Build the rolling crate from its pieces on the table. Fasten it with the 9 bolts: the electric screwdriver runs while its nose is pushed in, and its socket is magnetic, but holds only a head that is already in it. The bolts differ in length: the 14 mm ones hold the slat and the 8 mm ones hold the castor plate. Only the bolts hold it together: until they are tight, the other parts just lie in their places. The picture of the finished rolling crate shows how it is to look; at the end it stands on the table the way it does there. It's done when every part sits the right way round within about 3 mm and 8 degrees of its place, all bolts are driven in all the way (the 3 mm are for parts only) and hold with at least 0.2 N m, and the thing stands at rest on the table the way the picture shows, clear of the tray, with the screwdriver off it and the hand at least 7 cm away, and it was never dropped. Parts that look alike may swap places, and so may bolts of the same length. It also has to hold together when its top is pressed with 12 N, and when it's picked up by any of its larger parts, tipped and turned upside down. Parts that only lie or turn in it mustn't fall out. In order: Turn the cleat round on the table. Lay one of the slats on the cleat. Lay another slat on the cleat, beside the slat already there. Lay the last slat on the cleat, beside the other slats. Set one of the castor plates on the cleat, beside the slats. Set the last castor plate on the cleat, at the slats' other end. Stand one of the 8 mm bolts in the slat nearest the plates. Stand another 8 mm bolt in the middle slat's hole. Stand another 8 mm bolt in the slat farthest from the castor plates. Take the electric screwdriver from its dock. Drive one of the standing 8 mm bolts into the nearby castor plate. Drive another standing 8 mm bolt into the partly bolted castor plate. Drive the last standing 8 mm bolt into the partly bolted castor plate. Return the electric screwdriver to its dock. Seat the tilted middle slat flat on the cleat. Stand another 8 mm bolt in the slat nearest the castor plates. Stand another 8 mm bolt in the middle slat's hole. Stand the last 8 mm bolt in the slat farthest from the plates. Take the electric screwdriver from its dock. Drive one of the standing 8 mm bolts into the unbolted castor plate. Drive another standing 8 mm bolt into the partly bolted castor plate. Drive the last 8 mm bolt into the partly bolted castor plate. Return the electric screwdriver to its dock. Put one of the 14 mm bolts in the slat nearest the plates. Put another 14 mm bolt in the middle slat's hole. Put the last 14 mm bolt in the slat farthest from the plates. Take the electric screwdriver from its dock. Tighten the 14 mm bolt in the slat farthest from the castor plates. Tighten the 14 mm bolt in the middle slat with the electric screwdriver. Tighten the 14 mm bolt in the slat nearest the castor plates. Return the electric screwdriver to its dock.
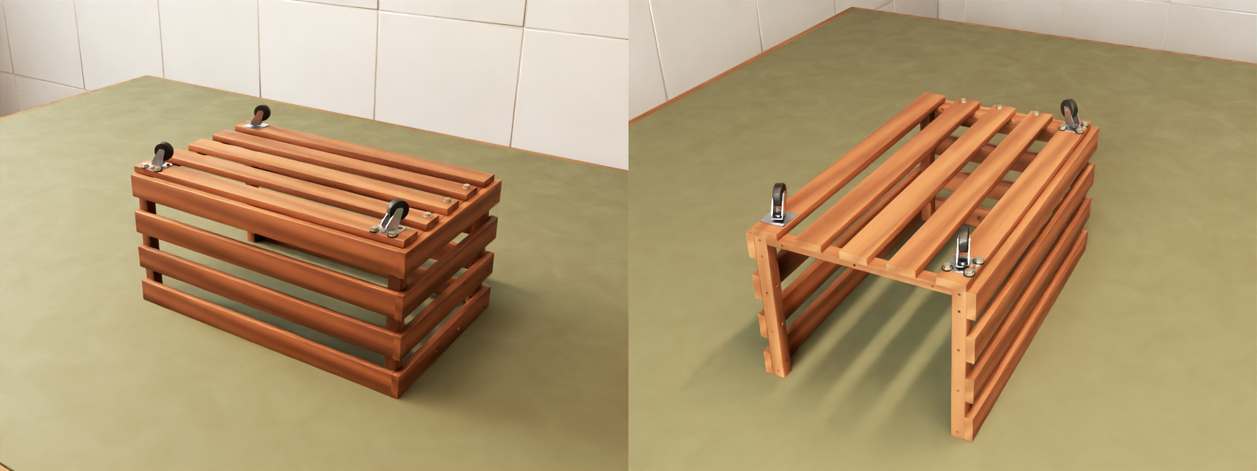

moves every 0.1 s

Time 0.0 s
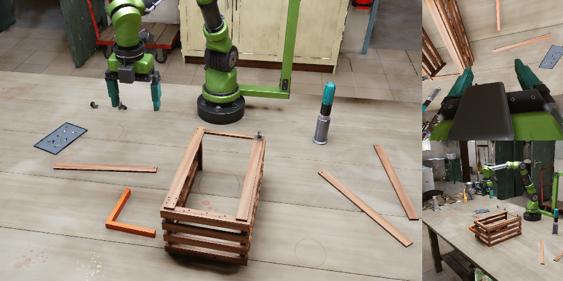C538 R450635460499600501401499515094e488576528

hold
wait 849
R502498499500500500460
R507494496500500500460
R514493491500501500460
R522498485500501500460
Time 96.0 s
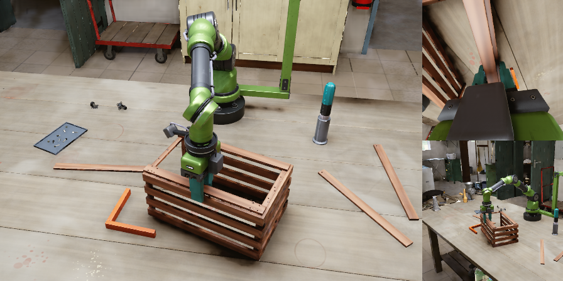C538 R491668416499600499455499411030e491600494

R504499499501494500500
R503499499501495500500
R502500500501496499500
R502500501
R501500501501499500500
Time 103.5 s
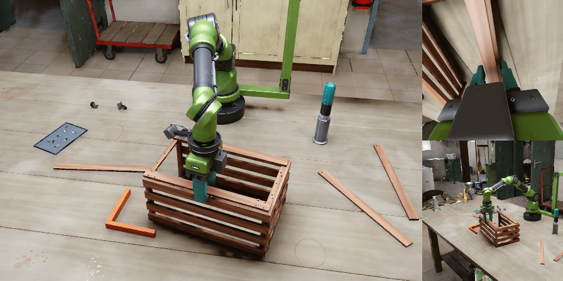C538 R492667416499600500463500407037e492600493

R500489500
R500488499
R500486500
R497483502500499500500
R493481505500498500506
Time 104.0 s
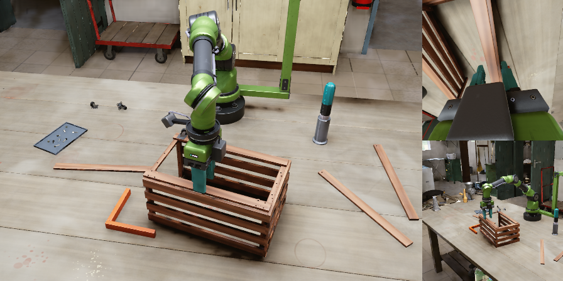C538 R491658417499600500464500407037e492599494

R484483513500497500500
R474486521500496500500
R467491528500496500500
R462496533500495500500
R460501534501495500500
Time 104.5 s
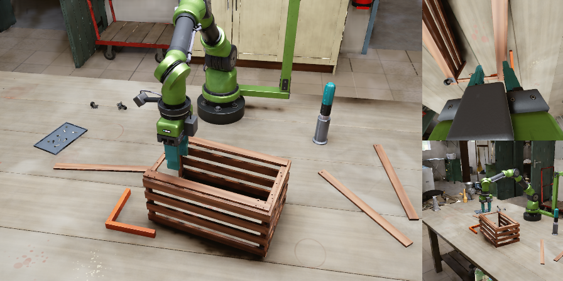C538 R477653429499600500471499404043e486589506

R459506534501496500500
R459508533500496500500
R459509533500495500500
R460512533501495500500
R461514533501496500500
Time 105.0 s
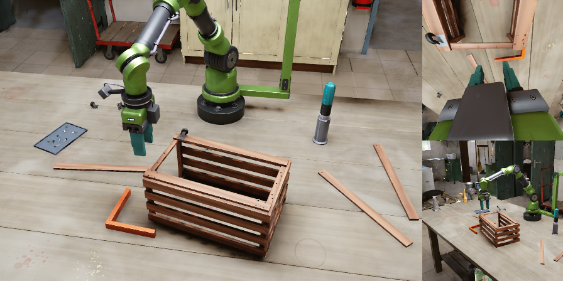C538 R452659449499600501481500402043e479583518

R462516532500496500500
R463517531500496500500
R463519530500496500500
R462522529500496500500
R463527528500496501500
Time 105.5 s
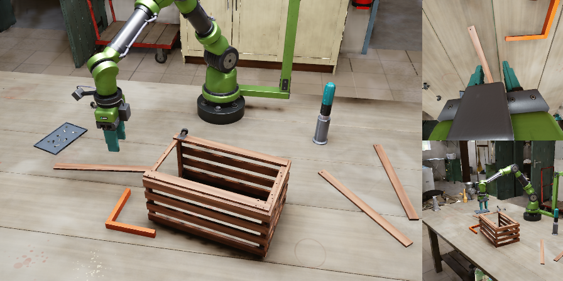C538 R430670465500600500488500401043e472583525

R466530527500496501500
R471533523500496500500e477511505
R475536519500496500500
R481535514
R489531509500498501500
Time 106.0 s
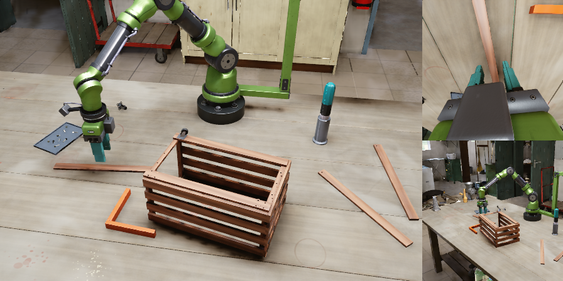C538 R417689476500600500495500400043e460589526

R495524505
R498517502500500500500
R500510500
hold
R500500500
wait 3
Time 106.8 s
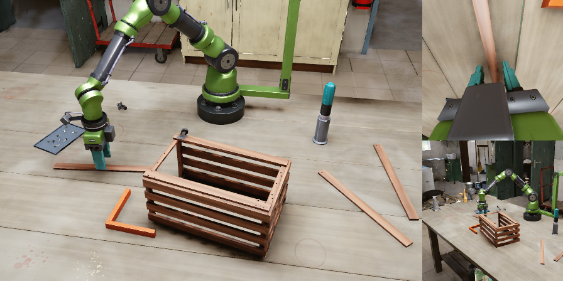C538 R416695477499600500496500400043e457592525

hold
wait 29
R500502500
R501506500
R501510501
R500511500
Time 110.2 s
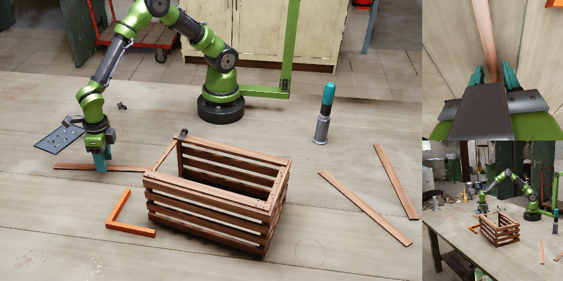C538 R416698477500600500496500400043e456593525

R499510500
R500508500
R500506500
hold
hold
R500500500500500500460
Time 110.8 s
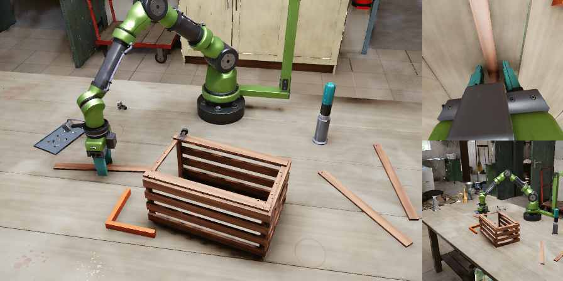C538 R416701477500600500496500400043e455595524

R500500500500500500460
R500500500500500500460
R500500500500500500463
hold
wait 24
R500496500
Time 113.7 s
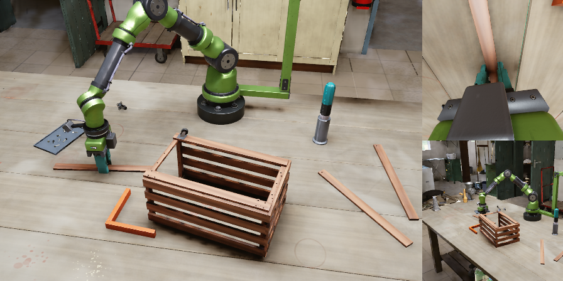C538 R416701477500600500496500400023e455595524

R500490500
R500483500
R501477499
R501470499
R502463500
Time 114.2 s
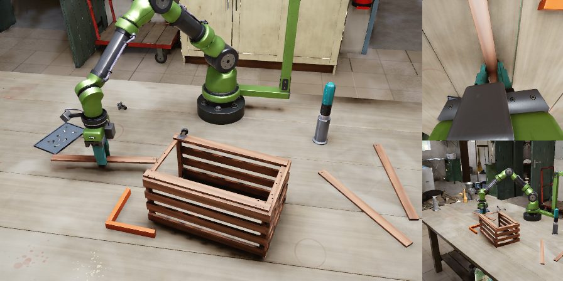C538 R416691476499600500496500400023e458590526

R504456499
R506451497501501500500
R509449494501502500500
R511450491500502500500
R514451489500502499500
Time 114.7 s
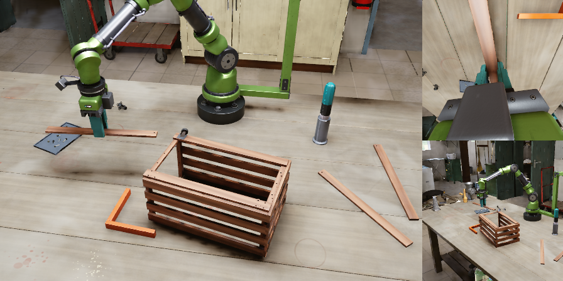C538 R420664474499600501493501400023e469582530

R517452488500503499500
R522456485500503500500
R528462482500503500500
R534469479500504500500
R538476476500504500500
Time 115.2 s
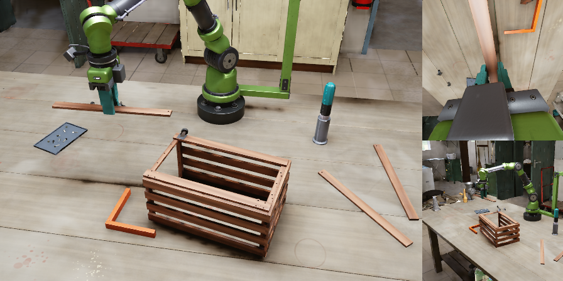C538 R434641465499600500487500401023e477578530

R541483473500504499500
R543489472500504499500
R544496472500504500500
R543501473500505500500
R543507473500505499500
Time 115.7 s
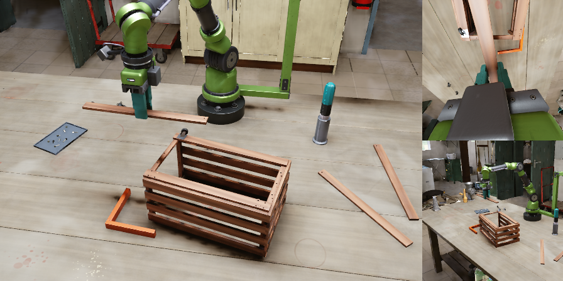C538 R458636451499600501478500402023e483578524

R543513472500504499500
R542517472500504500500
R541519473500504500500
R540521473499504500500
R539524474499504500500
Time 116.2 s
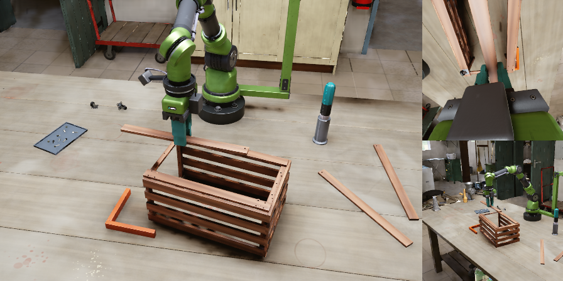C538 R482645435499600500470500405023e488583513

R535527478500504500500
R529527481499504500500
R521525486499503499500
R512523491500502499500
R505518496
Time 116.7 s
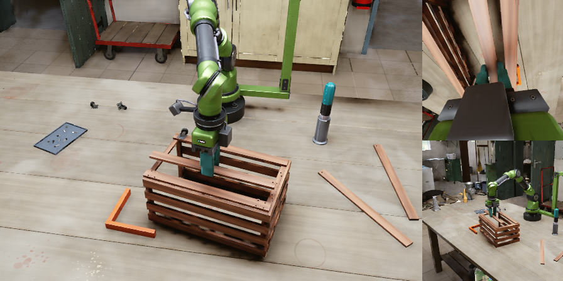C538 R496660426500600500464500407023e491590503

R501512499
R500505500
hold
R500500500
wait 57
R500501500
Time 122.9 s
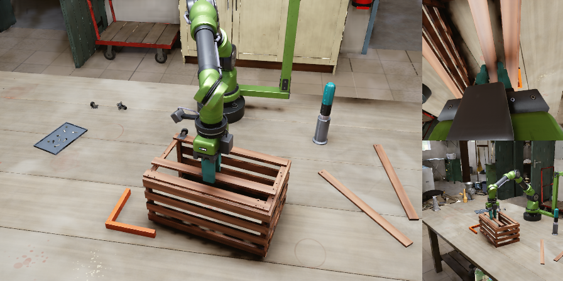C538 R496663426500600500464500407023e491591502

R499503500500501500500
R499504500
R499504500
R500503500
R500502500
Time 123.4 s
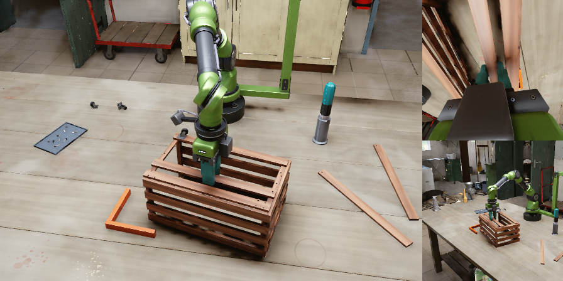C538 R496665426500600500463500407023e491591502

R499502500
R499502500
R500502500
R500502500
R500503500
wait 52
R500503500500500500514
R500503500500500500505
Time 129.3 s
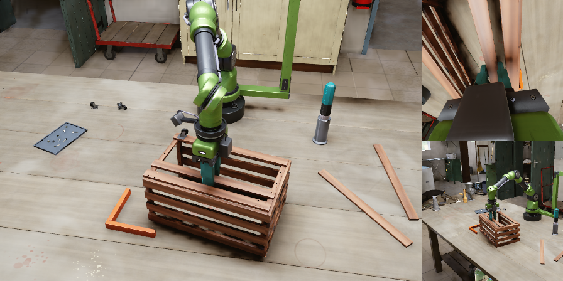C538 R496665426500600500463500407023e491591502

hold
hold
hold
hold
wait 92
R500497501
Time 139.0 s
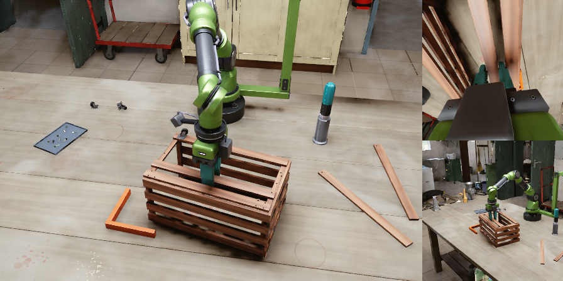C538 R496666426500600500463500407028e490591502

R499494501
R499491500
R501490499
R504488500500498500500
R507486502500495500516
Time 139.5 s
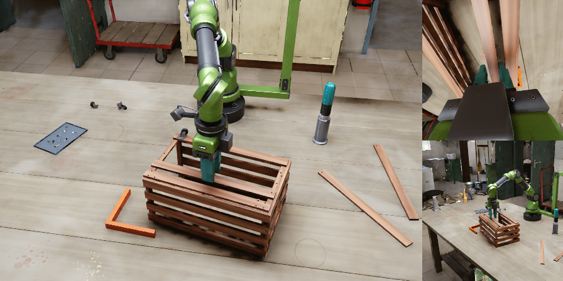C538 R496661426500600500464500407028e491590503

R514487504500491500500
R520490506500487500500
R527493508500485500500
R533494508500484500500
R538496509500483500500
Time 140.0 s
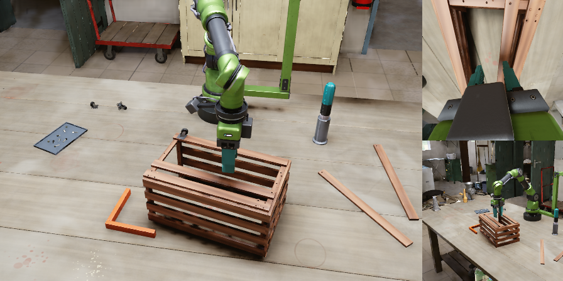C538 R509656430500600500488500401044e495587506

R540497511500483500500
R542498512500483500500
R543499512500483500500
R544501512500483500500e509500499
R544502512500483500500
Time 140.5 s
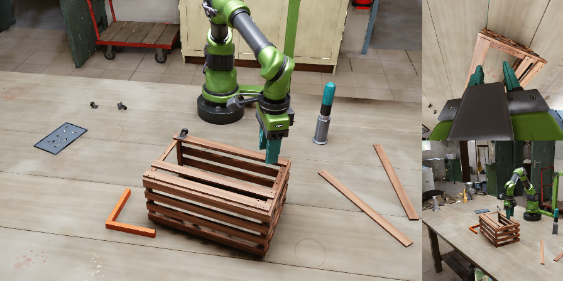C538 R532655436499600500521500402044e502585507

R545503513500483500500
R547504513500482500500
R546505513500483500500
R546505513500483499500
R546507513500483499500
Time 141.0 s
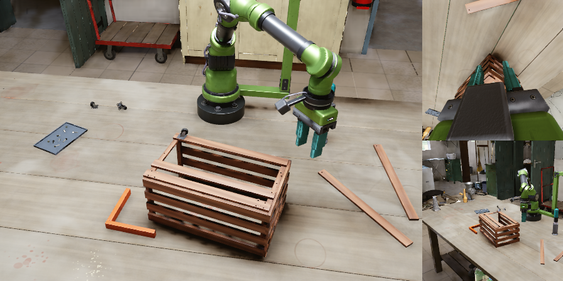C538 R558657444499600499553500415044e511588505

R546510513500483500500
R546511513500483500500
R546512513500483500500
R546513514500483499500
R545514514500483499500
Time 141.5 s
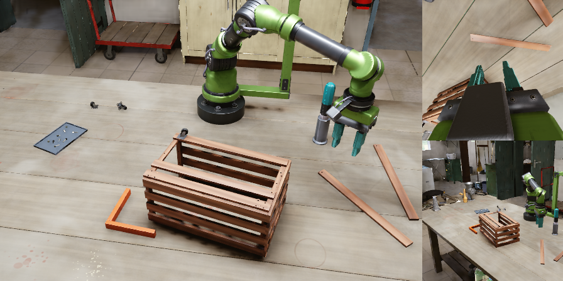C538 R584663452499600500578500437044e524595501

R545515512499483500500
R545517511499483500500
R543518511500483499500
R541519510500483499500
R540522509500483500500
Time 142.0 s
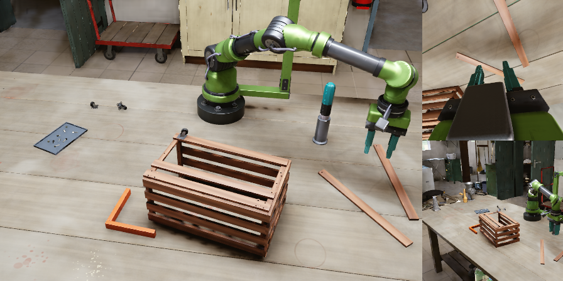C538 R608673459500600500594500466044e542608499

R538525508500483500500
R533528508499483499500
R527530507499484499500
R519529505500488500500
R513526504500491500500
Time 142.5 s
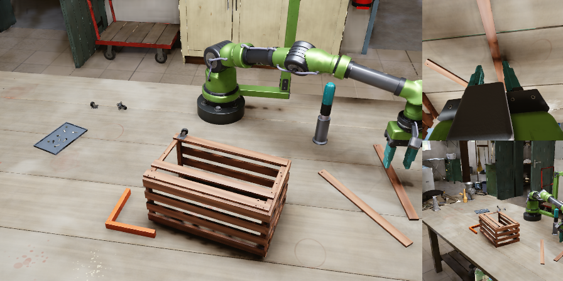C538 R624688463499600500600501495044e558626503

R508520502
R503515501
R501508500
hold
hold
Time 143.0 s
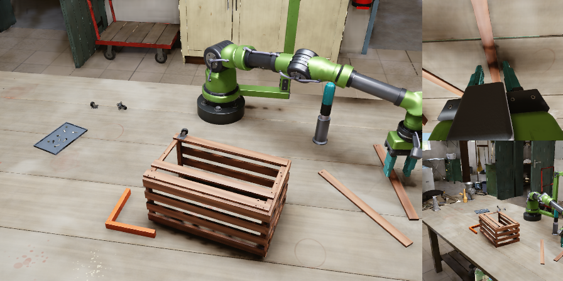C538 R626695464499600499600501499044e560631503

R500499500500499500500
hold
hold
hold
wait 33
R500503500
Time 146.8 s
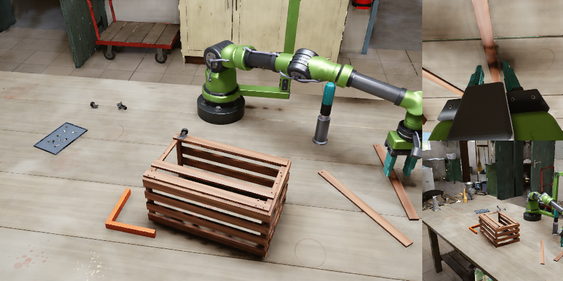C538 R626695464499600499600501500044e560630503

R500507500
R500510500
R500510500
R500509500
R500508500
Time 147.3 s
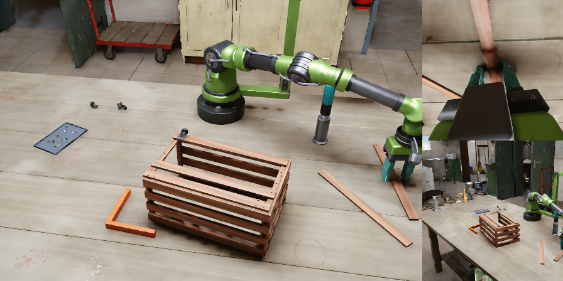C538 R626700464499600499600501500044e560632502

R501505500
hold
R500500500
hold
R500500500500500500460
R500500500500500500460
R500500500500500500460
hold
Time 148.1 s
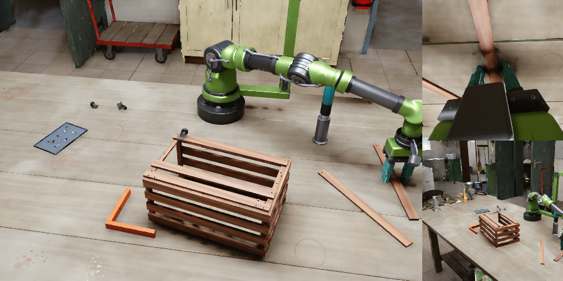C538 R626701464499600499600501500037e560633503

R500500500500500500463
hold
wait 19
R500499500
R500494501
R500488501
